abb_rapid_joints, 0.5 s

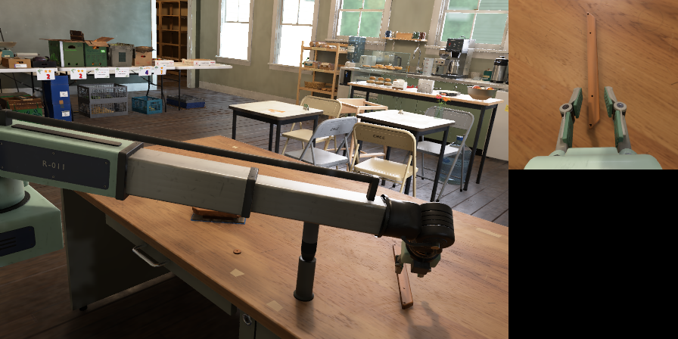R joints 50 84 221 227 40 -80 93, 754 -615 72, 54 33 -77, 53 -85 0, 38. Torso joints 610. Base. Camera -144 -962 578, 68 67 -31, 71 -70 6
MoveAbsJ [49.9,84.2,220.7,226.5,39.6,-80.3,92.5], vmax, fine, tool0;
g_MoveTo 37.6;
Set_torso [610.0];
Set_base [0.0,0.0,0.0];

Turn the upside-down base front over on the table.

MoveAbsJ [52.1,81.5,221.9,227.7,45.4,-79.8,88.1], vmax, fine, tool0;
